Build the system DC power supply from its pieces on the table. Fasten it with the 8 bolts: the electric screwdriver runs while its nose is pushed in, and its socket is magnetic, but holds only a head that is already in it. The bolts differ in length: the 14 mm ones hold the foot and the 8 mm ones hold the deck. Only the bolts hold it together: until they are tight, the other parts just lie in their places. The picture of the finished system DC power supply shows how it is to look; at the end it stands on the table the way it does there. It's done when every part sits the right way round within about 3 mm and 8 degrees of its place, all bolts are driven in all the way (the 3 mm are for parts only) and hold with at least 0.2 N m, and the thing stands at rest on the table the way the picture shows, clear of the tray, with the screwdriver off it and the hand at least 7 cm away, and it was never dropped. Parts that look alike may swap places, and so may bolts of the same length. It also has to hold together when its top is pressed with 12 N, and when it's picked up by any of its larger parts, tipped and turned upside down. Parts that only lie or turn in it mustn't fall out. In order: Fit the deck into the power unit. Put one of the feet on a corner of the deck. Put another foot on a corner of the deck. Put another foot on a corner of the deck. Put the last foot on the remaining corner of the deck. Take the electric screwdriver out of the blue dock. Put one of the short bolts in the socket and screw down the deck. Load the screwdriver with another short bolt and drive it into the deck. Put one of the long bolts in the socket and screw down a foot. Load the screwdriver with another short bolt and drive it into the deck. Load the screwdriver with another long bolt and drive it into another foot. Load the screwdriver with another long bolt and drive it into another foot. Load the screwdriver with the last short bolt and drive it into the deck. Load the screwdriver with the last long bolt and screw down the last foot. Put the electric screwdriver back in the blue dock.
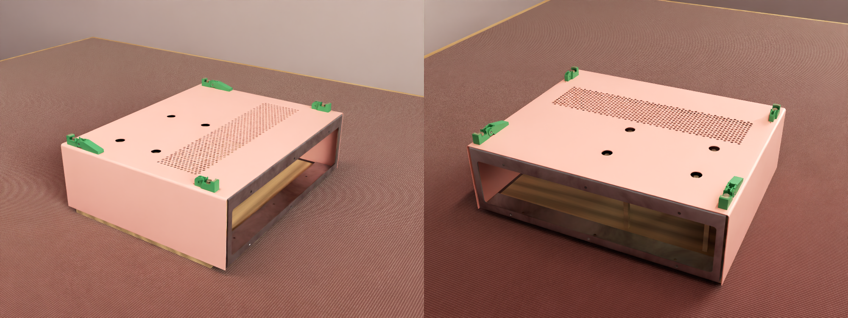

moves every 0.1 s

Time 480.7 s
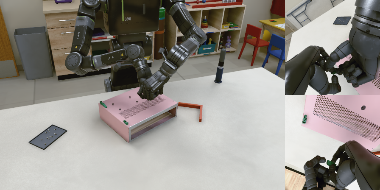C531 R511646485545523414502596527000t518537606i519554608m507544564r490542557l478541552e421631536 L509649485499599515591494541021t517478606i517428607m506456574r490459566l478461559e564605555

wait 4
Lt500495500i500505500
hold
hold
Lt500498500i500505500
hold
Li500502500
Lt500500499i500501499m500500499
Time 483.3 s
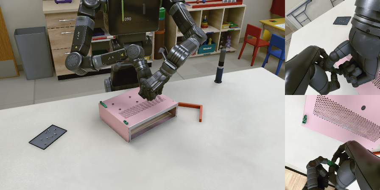C531 R511646485545523414502596527003t518534606i519558608m507544565r490542558l478541552e421631536 L509649485499599515591494541012t517472606i518435607m506455564r490458557l478459552e564605555

Rt500494501m500500506r500497504l500499503
Rt500498500m500500506r500498504
Rt500500499m500500505l500500502
Rr500500502
Rt500501500r500500502l500500502
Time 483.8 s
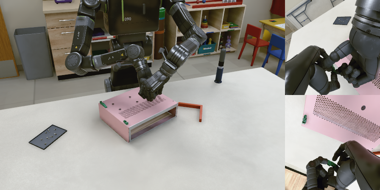C531 R511646485545523414502596526009t518529606i518563608m507544574r490539563l478540557e421631536 L509649485499599516591494541012t517472606i518435608m506455564r490458557l478458552e564605555

hold
Rr500500502l501500502
Rr500501502l501499502
Rl501500501
Rt499500500l500500501
Rl500500501
hold
hold
hold
hold
Rt500499500
hold
hold
Rt501500500
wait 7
Rt500500501
hold
hold
hold
hold
hold
hold
Rt500500499
hold
hold
hold
hold
Rt500499500
hold
hold
hold
hold
hold
Rt500500501
hold
hold
hold
R498498506
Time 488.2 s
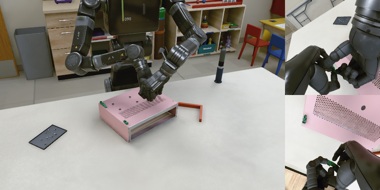C531 R511646485545523414502596526009t518529607i518563608m507544574r490540566l479539560e421631536 L509649485499599516591494541012t517472606i518435608m506455564r490458557l478458552e564605555

R493495515
R487492526t500501500
R481489536
R480490533503504497500e485506515
R484494519506509493500
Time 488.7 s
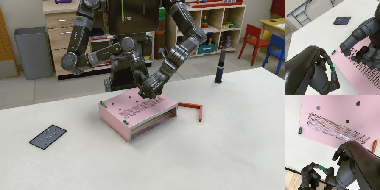C531 R503642498543524413506595529008t518530607i518563608m507544574r490540566l479539560e414633541 L509649485499599515591494541012t517472606i518435608m506455564r490458557l478458552e564605555

R489499504509512490500
R491502497510514489500
R491502494510514489500
R491501495510514490500
R491501495510514491500
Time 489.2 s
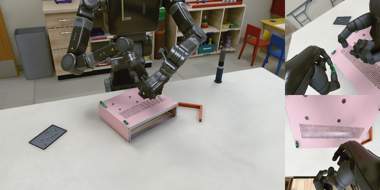C531 R497644496527533410532586541008t518530607i518563608m507544574r490540566l479539560e412636546 L509649485499599516591494541012t517472606i518435608m506455564r490458557l478458552e563605555

R491501496510515491500
R490501496510515490500
R490501497510515490500
R489500496510515491500e505507509
R489500497510515492500 Lt501498499
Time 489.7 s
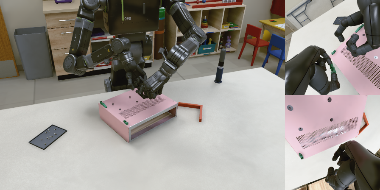C531 R490645493510547412556570544008t518530607i518563608m507544574r490540566l479539560e414639550 L509649485499599515591494541012t517472606i518435608m506455564r490458557l478458552e563605555

R489500497510516492500
R489499498510516492500
R489499498510516492500 L502500503500502501500
R489498498510516492500 L505502507499506501500t499498499
R490498498510516492500 L509504512498511502500
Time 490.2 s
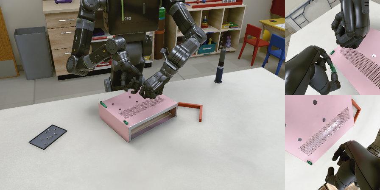C531 R484646492494562422577553536008t518530607i518563608m507544574r490540566l479539560e416641553 L510650487499599515593496536012t518472606i518435607m506455564r490458557l478458552e564605556

R490498499510516492500 L512505516498516502500
R490497499509516492500 L513506517498518502500
R491496499509516492500 L514507518497519502500
R491496498509516492500e511504504 L514507518497519503500
R491495498509516492500 L514507518498519503500
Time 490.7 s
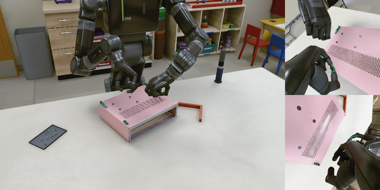C531 R478646491484576437591536520008t518530607i518563608m507544574r490540566l479539560e420643555 L516654495498599510600501505012t518472606i518435607m506455564r490458557l478458552e568608559

R492495499509516492500 L514507517498519502500
R492495499509516492500 L513507517498519502500
R491495499510516492500 L513508517498519502500
R492493498510516492500 L513507518498519502500e507500503
R493492498509516492500e501498494 L514507519498519502500
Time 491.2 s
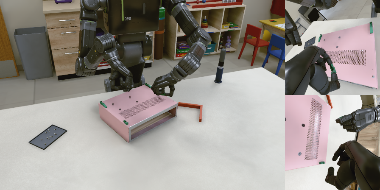C531 R474644491481588457598520498008t518530607i518563608m507544574r490540566l479539560e425644556 L523658504498600506596504471012t518472606i518435607m506455564r490458557l478458552e571610561

R493493499509516493500 L514507518498519503500
R492493500509516493500 L513508518498519503500
R493492500509516492500e504499498 L512508517498518502500
R493491499509517492500e495496495 L513507518497519502500
R493491498509517491500 L514507518497519502500
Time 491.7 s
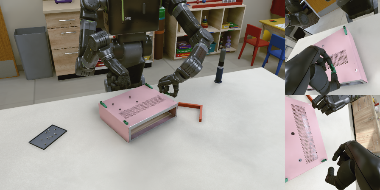C531 R470641491484596478595510471008t518530607i518563608m507544574r490540566l479539560e424643553 L530662513495600503580506441012t518472606i518435607m506455564r490458557l478458552e575611564

R493491497508516491500 L514508518498519502500
R495491498509515491500e505499496 L514508517498519502500
R495491498509516492500e497497493 L513512516498517502500
R495491498509516492500e491496493 L510519512499513502500
R495492499507514493500e490496495 L506523508499508501500
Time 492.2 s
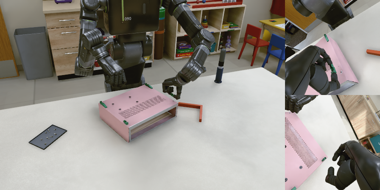C531 R468637491495600496585502447008t518530607i518563608m507544574r490540566l479539560e424642551 L536670520491600501560506421012t518472606i518435607m506455564r490458557l478458552e577613567

R496493499505510494500e492497496 L502521504
R497495500503506496500 L500515503500501500500
R499497500502503498500
R500498501
hold
hold
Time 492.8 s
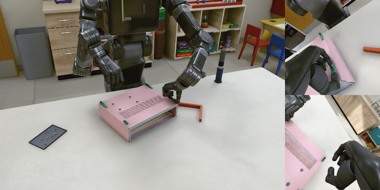C531 R467636491500600501580501440008t518530607i518563608m507544574r490540566l479539560e422641550 L536675520491600501559506420012t518472606i518435607m506455564r490458557l478458552e576615568

hold
hold
hold
hold
L500500501
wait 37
Lt499498499
hold
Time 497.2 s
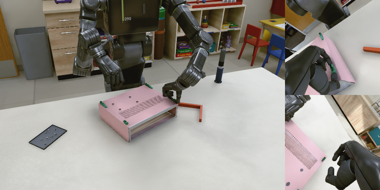C531 R467636491500600501580501440008t518530607i518563608m507544574r490540566l479539560e422641550 L536675520491600501559506420012t518472606i518435607m506455564r490458557l478458552e576615568

hold
hold
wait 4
L500500500500499499500t500498499
L500501499500499498500
L500501500500499498500
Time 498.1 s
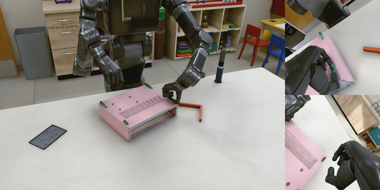C531 R467636491500600501580501440008t518530607i518563608m507544574r490540566l479539560e422641550 L536675520493600501560506420012t517472606i518435608m506455564r490458557l478458552e575615567

hold
hold
L501499501
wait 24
Lm500500501
Lt500499499i500503499
L500498501t500499500i500501500m500500499
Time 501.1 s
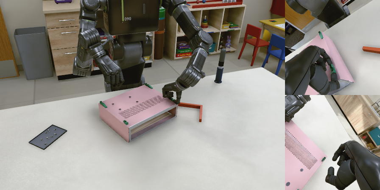C531 R467636491500600501580501440008t518530607i518563608m507544574r490540566l479539560e422641550 L536676520494600501560505420012t517472606i518435608m506455565r490458557l478458552e575615567

Lt500501500i500499500m500500499
L500498501t500502500i500499500
Lt500503500i500498499
Lt500503500i500497499
Lt499507500i499493500m500501503r500500502l500501502
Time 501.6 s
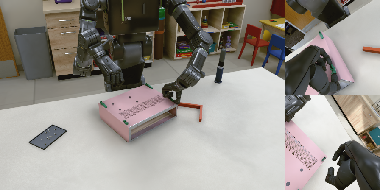C531 R467636491500600501580501440008t518530607i518563608m507544574r490540566l479539560e422641550 L536675520494600501560505420017t517475607i517432607m506455564r490458557l478458552e575615567

Lt499507500i499493500m500500506r500501504
Lt499505500m500501507l501502503
Lm500500506l500501502
Li500499500m500501504r500500502
Lm500500503r500500502l500500502
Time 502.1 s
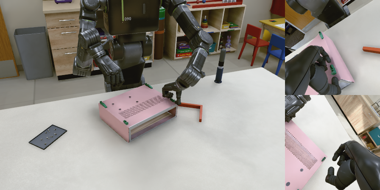C531 R467636491500600501580501440008t518530607i518563608m507544574r490540566l479539560e422641550 L536675520494600501560505420026t516482607i516425607m506457573r490459562l478460556e575615567

Lr500500502
Lr500500502
Lr500500502l500500502
Lr500500502
hold
Lr500501501l501500501
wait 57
L500495501
L500488501
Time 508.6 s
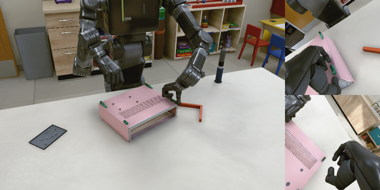C531 R467636491500600501580501440008t518530607i518563608m507544574r490540566l479539560e422641550 L536675520494600502560505420026t516482607i516425607m506456574r490460566l479460559e576615567

L500481500
L500475500
L500473501
L500474502e509488498
L500481502
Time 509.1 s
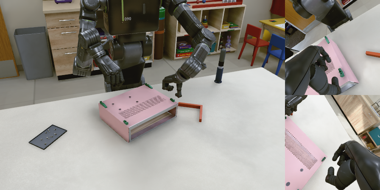C531 R467636491500600501580501440008t518530607i518563608m507544574r490540566l479539560e422641550 L536663520494600501560505420026t516482607i516425607m506456574r490460566l479461559e579611567

L501490501
L500497501
hold
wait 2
Lt505498501m500500501
Lt526485504i502498499m499497509r500499504l500500501
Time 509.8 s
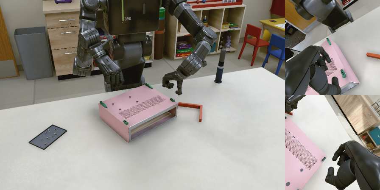C531 R467636491500600501580501440008t518530607i518563608m507544574r490540566l479539560e422641550 L536661520494600501560505420026t517482607i516425607m506456574r490460566l479460559e580610567

Lt545465497i503496498m499490520r499495516l498498507
Lt547447484i505496498m499471531r497480531l495491520
Lt527439470i503497498m500469526r497467533l491480525
Lt505453473m500474515r498468523l489476523
Lt498475483i502499500m500487506l492484511
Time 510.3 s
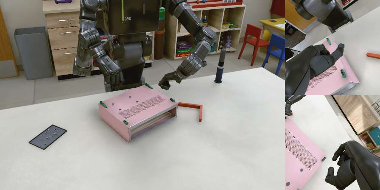C531 R467636491500600501580501440008t518530607i518563608m507544574r490540566l479539560e422641550 L536661520494600501560505420000t571415585i521420605m505425609r487431603l470444586e580610567

Lt495489493m500491502r500491503l498490505
Lt496496499l499495502
Lt496498502
Lt497499501r500499500
Ll500499500
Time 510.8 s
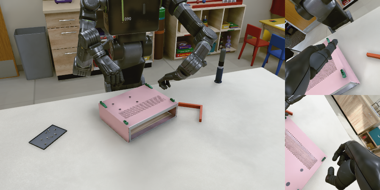C531 R467636491500600501580501440008t518530607i518563608m507544574r490540566l479539560e422641550 L536661520494600501560505420000t564404580i523420605m505416611r487422606l468432591e580610567

hold
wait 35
Le502496499
Le505489497
Le508482495
Le509477494
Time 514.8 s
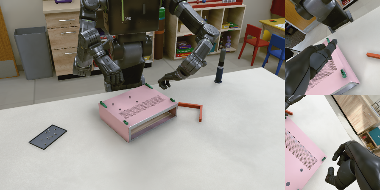C531 R467636491500600501580501440008t518530607i518563608m507544574r490540566l479539560e422641550 L536661520494600501560505420000t564404580i523420605m505416611r487422606l468432591e582606565

Le508476493
Le506476493
Le504477493
Le502476493
Le500476493
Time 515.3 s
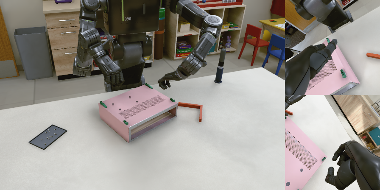C531 R467636491500600501580501440008t518530607i518563608m507544574r490540566l479539560e422641550 L536661520494600501560505420000t564404580i523420605m505416611r487422606l468432591e585594562

Le499476492
Le498479493
hold
hold
hold
hold
